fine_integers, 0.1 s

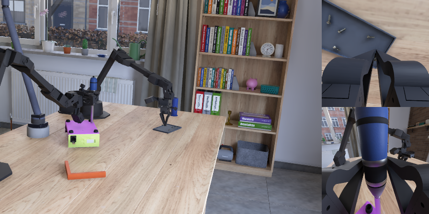R 235 103 971, 30 95 8, 95 -30 0, 34. L 530 344 800, 0 0 -100, 6 -100 0, 2. Camera 897 -1465 1298, -21 95 -22, 97 23 7
23546,10268,97072,-13645,-9978,-14746,3377,52967,34423,80029,-31398,-925,24,172

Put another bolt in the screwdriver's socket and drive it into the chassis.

23547,10259,97089,-13625,-9981,-14752,2946,52793,34323,80073,-31441,-1043,154,0
